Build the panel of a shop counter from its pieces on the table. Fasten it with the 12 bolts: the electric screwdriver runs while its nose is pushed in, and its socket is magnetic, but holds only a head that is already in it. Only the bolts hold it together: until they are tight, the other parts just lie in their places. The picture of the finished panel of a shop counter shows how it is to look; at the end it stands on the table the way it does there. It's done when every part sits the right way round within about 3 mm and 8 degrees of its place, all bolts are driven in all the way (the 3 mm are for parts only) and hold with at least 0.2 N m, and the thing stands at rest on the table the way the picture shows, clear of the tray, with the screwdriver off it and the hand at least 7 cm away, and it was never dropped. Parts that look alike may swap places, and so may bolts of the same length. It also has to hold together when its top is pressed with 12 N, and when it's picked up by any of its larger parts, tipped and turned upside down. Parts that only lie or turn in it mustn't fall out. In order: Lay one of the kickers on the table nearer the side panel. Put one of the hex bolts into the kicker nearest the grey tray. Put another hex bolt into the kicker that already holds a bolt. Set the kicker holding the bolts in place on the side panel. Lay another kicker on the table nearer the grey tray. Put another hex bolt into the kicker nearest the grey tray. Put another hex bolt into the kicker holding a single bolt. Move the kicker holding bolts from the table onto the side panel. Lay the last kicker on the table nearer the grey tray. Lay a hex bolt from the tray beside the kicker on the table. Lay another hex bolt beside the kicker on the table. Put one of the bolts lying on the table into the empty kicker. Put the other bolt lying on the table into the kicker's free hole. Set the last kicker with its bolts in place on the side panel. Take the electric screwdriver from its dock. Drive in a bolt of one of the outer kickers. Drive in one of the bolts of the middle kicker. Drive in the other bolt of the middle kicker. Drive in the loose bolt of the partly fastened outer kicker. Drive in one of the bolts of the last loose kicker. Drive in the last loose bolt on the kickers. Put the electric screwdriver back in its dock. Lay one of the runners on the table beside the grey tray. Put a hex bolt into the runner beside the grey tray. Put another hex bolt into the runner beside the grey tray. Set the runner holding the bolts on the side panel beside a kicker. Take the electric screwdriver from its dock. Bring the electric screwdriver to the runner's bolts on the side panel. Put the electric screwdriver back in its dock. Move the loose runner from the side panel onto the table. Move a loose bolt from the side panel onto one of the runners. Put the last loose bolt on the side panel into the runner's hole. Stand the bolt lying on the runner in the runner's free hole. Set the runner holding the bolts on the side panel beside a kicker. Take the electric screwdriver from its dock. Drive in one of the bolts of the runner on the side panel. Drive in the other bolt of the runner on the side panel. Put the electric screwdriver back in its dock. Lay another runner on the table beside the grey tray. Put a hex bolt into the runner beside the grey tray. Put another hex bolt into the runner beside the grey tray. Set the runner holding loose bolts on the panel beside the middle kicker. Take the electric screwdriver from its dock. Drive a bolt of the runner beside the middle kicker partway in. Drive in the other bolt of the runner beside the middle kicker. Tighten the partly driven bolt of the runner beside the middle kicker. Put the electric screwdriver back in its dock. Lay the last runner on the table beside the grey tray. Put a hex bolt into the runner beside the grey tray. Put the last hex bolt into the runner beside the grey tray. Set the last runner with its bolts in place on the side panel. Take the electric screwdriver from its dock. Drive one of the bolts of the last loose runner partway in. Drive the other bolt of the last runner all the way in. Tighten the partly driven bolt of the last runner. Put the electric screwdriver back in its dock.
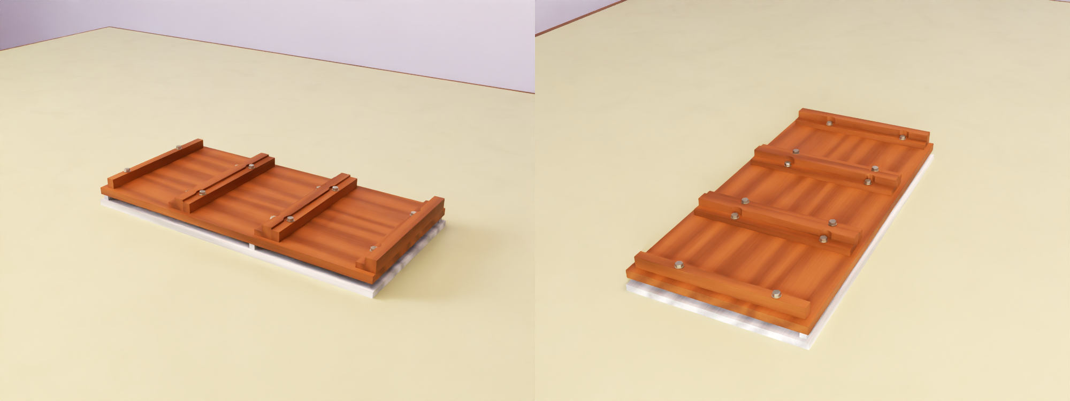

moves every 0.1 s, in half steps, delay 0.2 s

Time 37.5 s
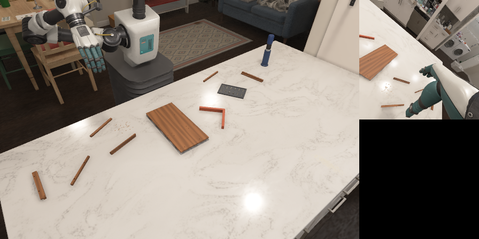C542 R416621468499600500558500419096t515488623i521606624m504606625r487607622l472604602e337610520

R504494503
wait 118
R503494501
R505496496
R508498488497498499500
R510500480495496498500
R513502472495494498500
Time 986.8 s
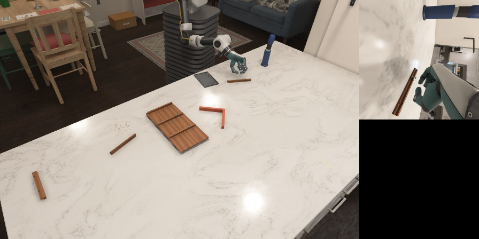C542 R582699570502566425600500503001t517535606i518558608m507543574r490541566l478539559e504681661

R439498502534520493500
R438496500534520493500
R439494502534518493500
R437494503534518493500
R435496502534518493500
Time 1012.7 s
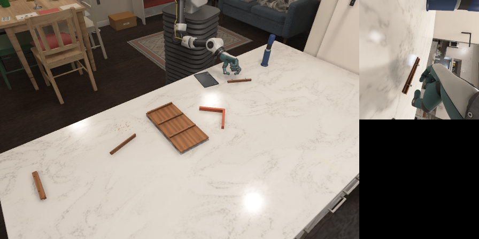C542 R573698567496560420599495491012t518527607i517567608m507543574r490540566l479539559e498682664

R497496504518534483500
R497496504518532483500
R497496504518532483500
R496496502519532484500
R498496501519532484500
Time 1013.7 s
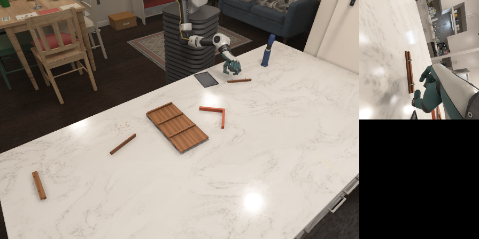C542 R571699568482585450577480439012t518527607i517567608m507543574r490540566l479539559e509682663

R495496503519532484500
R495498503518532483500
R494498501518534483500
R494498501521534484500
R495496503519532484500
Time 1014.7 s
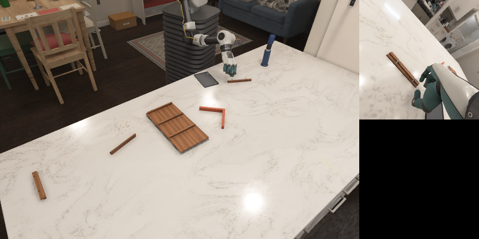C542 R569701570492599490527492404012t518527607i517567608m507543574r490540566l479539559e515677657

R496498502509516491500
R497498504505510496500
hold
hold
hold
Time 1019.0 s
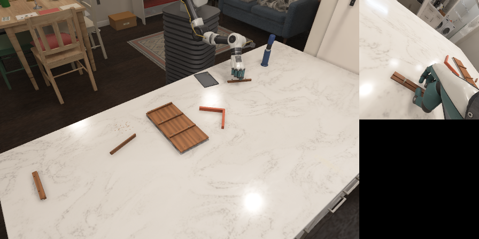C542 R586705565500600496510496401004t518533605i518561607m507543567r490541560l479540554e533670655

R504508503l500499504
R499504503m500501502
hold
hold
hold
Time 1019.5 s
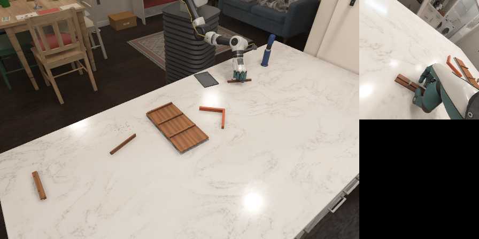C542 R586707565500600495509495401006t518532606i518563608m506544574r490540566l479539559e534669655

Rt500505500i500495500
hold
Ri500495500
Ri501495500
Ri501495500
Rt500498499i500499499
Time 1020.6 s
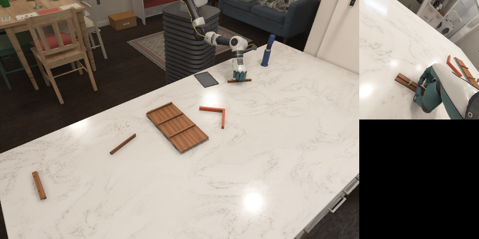C542 R586708565500600495509495401000t517535605i519556607m506544572r491540563l479539557e534669655

Rm500500497l500501498
Rm500500497r499501498
Rl500501498
hold
Rr500501499
hold
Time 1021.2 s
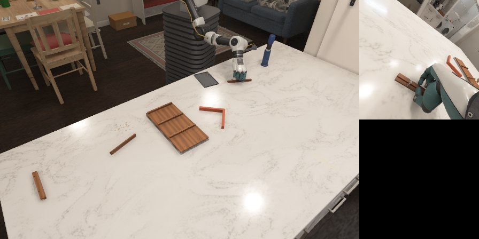C542 R586707565500600495509495401000t517535606i519556608m506544567r490541560l479541553e534669655

hold
hold
R499496503i501497499
hold
R497496504
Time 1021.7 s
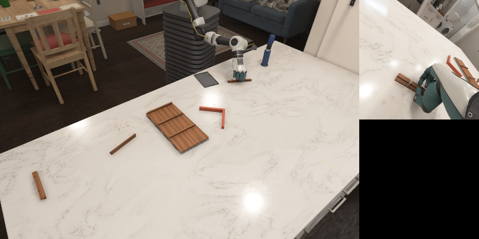C542 R586707565500600495509495401000t517535606i519556608m506544567r490542559l479541553e534669655

R496494502
R496488502i500497498
R499482503t500504499
R501474502
R504470503t501504499
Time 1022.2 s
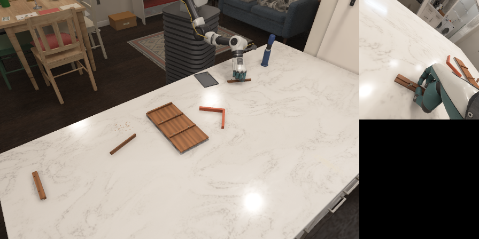C542 R586706565500600495509495401000t517535606i519555608m506544567r490542559l479541553e534670655

R503468501
R501474502
R499482503
hold
Rt500504498
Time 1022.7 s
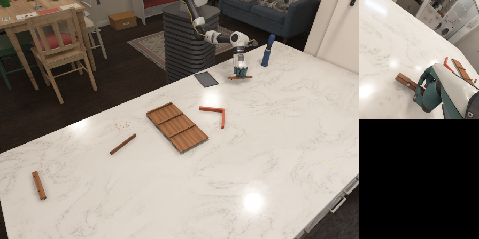C542 R586701565500600495509495401000t518535607i519555608m506544567r490542559l479541553e534669654

hold
hold
hold
hold
hold
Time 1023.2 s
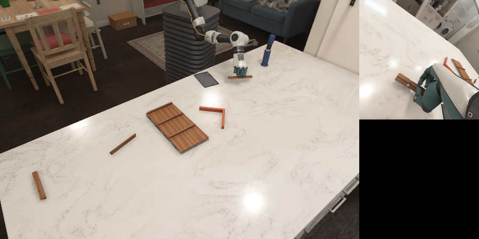C542 R586701565500600495509495401000t517535607i519556608m506544567r490542559l479541553e534669654

Ri500497499
hold
hold
hold
hold
hold
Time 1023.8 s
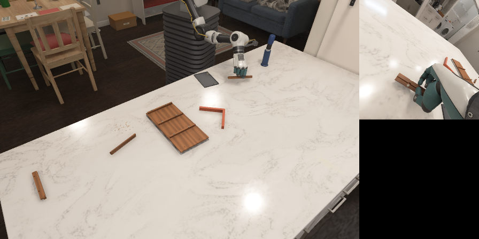C542 R586701565500600495509495401000t517535607i519556608m506544567r490542559l479541553e534669654

hold
hold
hold
hold
hold
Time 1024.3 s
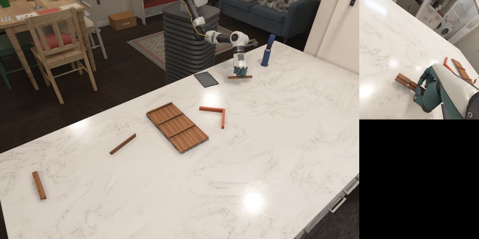C542 R586701565500600495509495401000t517535607i519556608m506544567r490542559l479541553e534669654

hold
hold
hold
hold
hold
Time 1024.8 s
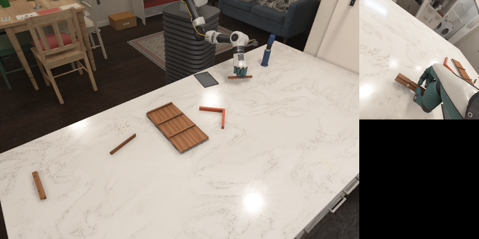C542 R586701565500600495509495401000t517535607i519556608m506544567r490542559l479541553e534669654

hold
hold
hold
hold
hold
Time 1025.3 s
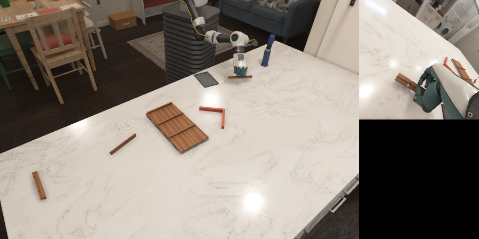C542 R586701565500600495509495401000t517535607i519556608m506544567r490542559l479541553e534669654

hold
Rt501504497
hold
hold
hold
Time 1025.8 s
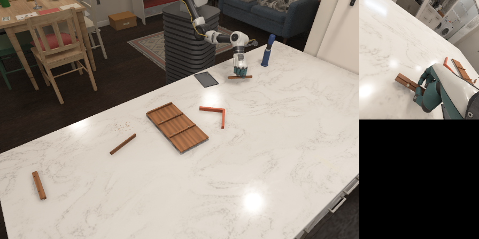C542 R586701565500600495509495401000t518535606i519556608m506544567r490542559l479541553e534669654

Rt500504498
hold
hold
hold
hold
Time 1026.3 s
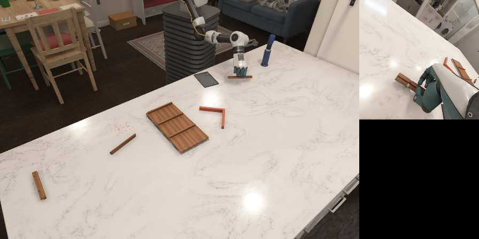C542 R586701565500600495509495401000t517535606i519556608m506544567r490542559l479541553e534669654

hold
hold
hold
hold
hold
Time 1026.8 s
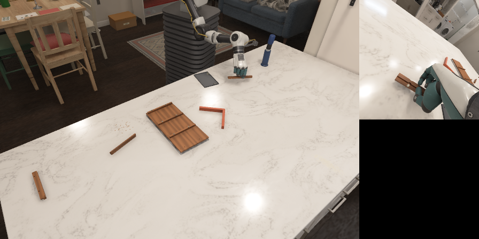C542 R586701565500600495509495401000t517535606i519556608m506544567r490542559l479541553e534669654

hold
hold
hold
hold
hold
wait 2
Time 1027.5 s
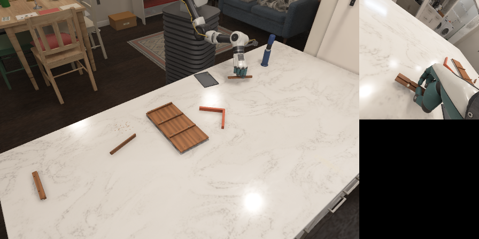C542 R586701565500600495509495401000t517535606i519556608m506544567r490542559l479541553e534669654

R498494501500498500500
R495494498499494498500
R487490495497488499500
R478486490497482499500
R469482486496474497500
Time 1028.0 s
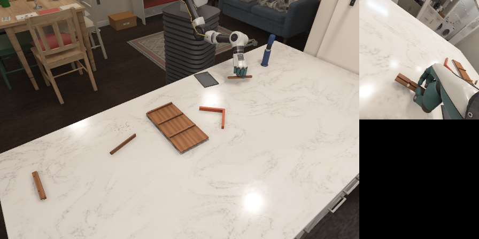C542 R585700564501600495513495401000t517535606i519556608m506544567r490542559l479541553e532669654

R463480482498468496500
R460476481498464496500
R461470478496462497500
R462472480496462497500
R460474481496462497500
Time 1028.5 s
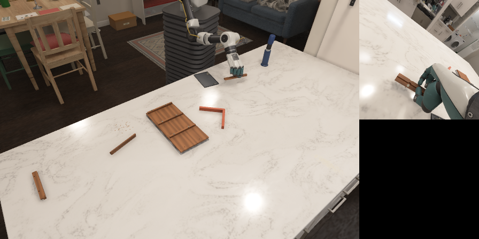C542 R577696559504600493539492408000t517535606i519556608m506544567r490542559l479541553e519670648

R460474481497464495500
R459474479497464495500
R459474479496466495500
R465476481496468497500
R472480487498474496500
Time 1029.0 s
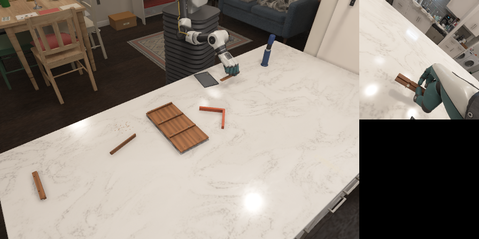C542 R567691553510599492565488425000t517535606i519556608m506544567r490542559l479541553e502664639

R481484491499482498500
R488490497499490498500
Rt501503499
Ri501496498
hold
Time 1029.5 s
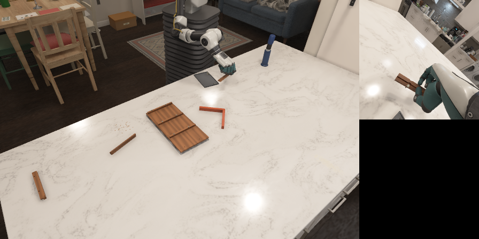C542 R563688551512599493575486435000t517535606i519556608m506544567r490542559l479541553e496660635

hold
Rt500504498
Ri500497498
hold
hold
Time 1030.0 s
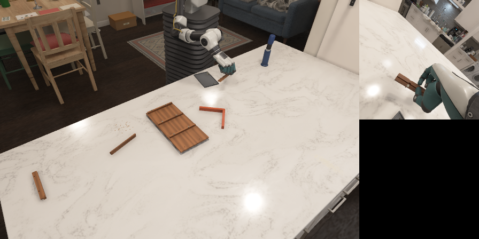C542 R563688551512599493575486435000t517535606i519555608m506544567r490542559l479541553e496660635

B501497499
B504491497
R498496501 B508483493
B512474490
B516466487
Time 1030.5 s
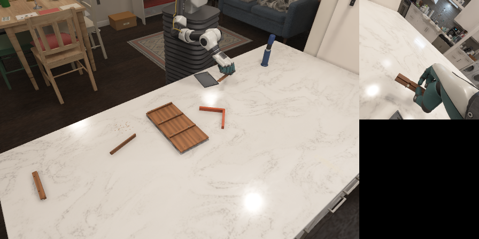C542 R561687547512599492574486434000t517535606i519555608m506544567r490542559l479541553e495660632

B519459485
B522452482
B524447480
B527442478
B528438476
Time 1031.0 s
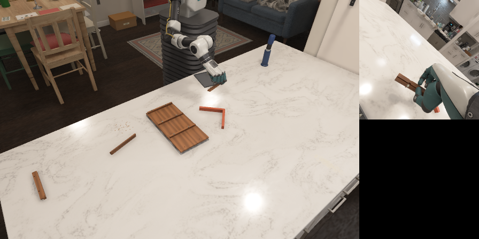C542 R543688521512599492570486430000t517535606i519555608m506544567r490542559l479541553e483660610

B528437475
B530434475
B530434475
B529436476
B528437476
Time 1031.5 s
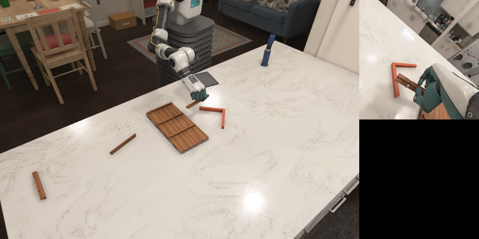C542 R514688484511599491563486424000t517535606i519555608m506544567r490542559l479541553e462660578

B527440477
B525445478
B523450481
B520457484
B517463486
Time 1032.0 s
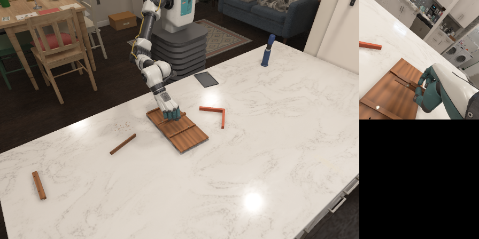C542 R483688451510599490557486419000t517535606i519555608m506544567r490542559l479541553e441660551

B513471489
B510479492
B506488495
hold
hold
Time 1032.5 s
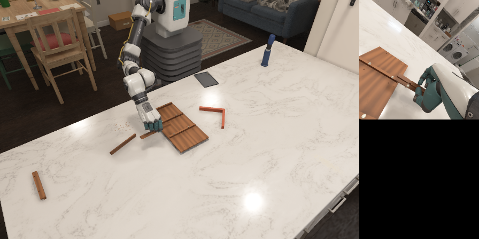C542 R471688440510599490554486417000t517535606i519555608m506544567r490542559l479541553e430660540

hold
hold
hold
hold
hold
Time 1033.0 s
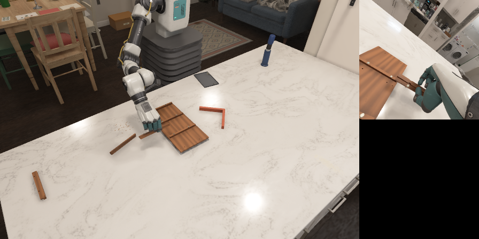C542 R471688440510599490554486417000t517535606i519555608m506544567r490542559l479541553e430660539

hold
hold
hold
hold
hold
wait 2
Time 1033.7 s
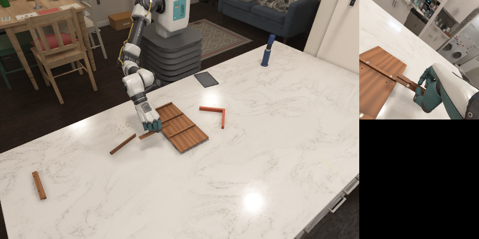C542 R471688440510599490554486417000t517535606i519555608m506544567r490542559l479541553e430660539

hold
hold
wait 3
R498502501
R495512498
R492522497
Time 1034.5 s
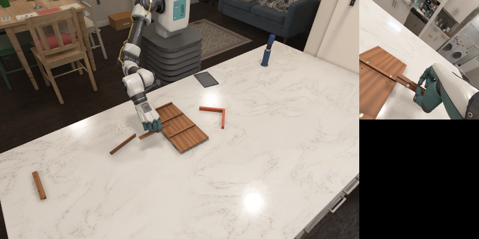C542 R471689440510599490554486417000t517535606i519555608m506544567r490542559l479541553e430660539

R489528496
R489526496
R490520498
R496510500
R499502503499500503500
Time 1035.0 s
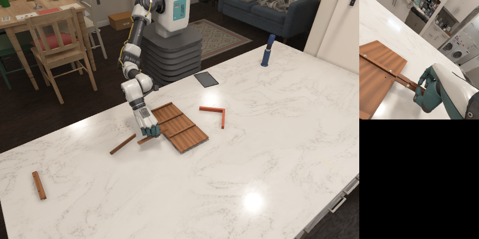C542 R469695438510599490554486417000t517535606i519555608m506544567r490542559l479541553e431660539

hold
hold
hold
hold
hold
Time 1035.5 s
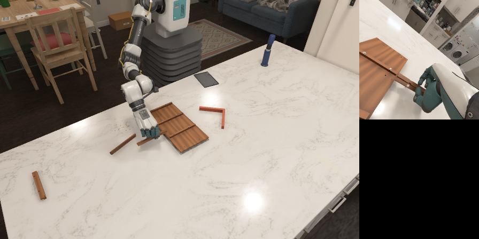C542 R469696438509599490554487417000t517535606i519555608m506544567r490542559l479541553e431661540

hold
hold
hold
Ri501497499
hold
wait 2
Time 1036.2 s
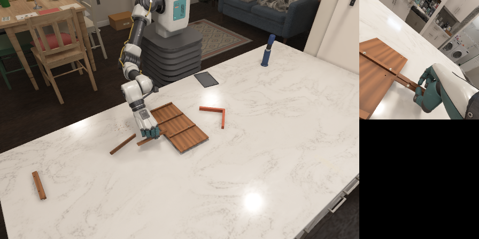C542 R469696438509599490554487417000t517535606i519555608m506544567r490542559l479541553e431661540

Ri500497498
hold
hold
hold
hold
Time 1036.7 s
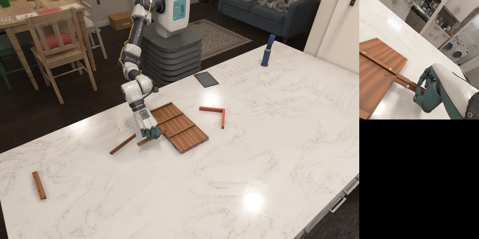C542 R469696438509599490554487417000t517535606i519555608m506544567r490542559l479541553e431661540

hold
hold
hold
hold
hold
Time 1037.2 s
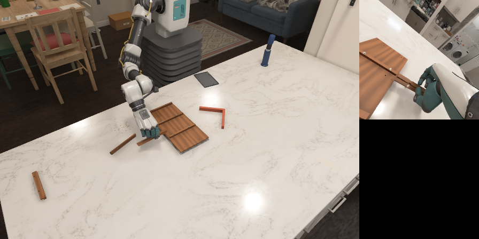C542 R469696438509599490554487417000t517535606i519555608m506544567r490542559l479541553e431661540

hold
Rt501504498
hold
hold
hold
hold
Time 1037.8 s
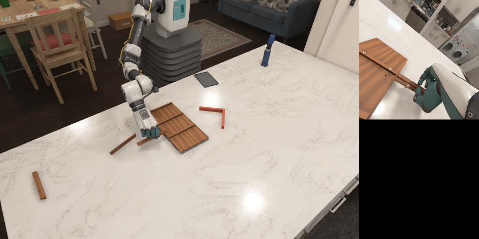C542 R469696438509599490554487417000t518535606i519555608m506544567r490542559l479541553e431661540

hold
hold
hold
hold
hold
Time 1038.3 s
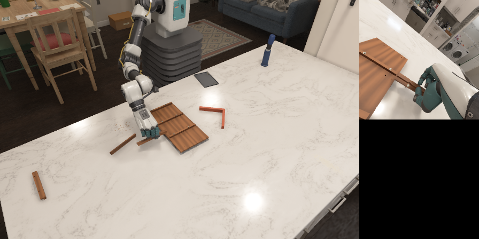C542 R469696438509599490554487417000t518535606i519555608m506544567r490542559l479541553e431661540

hold
hold
hold
hold
hold
hold
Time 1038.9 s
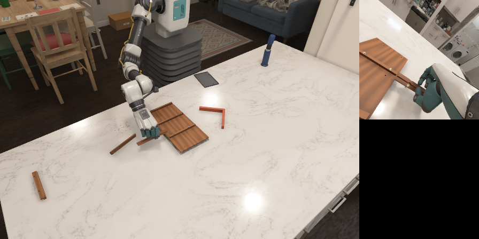C542 R469696438509599490554487417000t518535606i519555608m506544567r490542559l479541553e431661540

hold
hold
hold
hold
hold
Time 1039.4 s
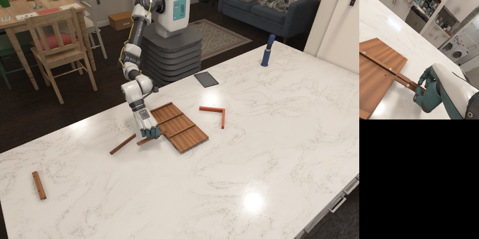C542 R469696438509599490554487417000t518535606i519555608m506544567r490542559l479541553e431661540

hold
hold
hold
hold
hold
